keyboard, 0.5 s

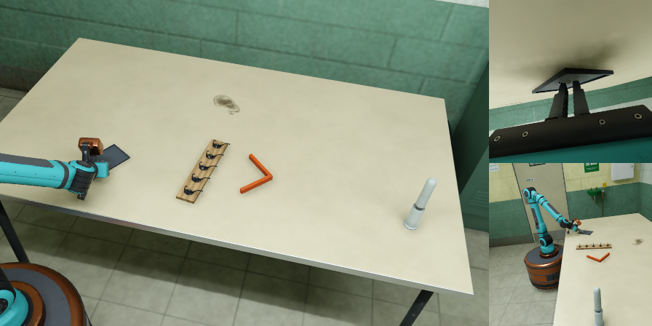R -443 1178 1148, 1 57 82, -100 0 1, 10. Base. Camera 1199, 4 71 71, 100 -5 0

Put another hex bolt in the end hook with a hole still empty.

> f1 x3
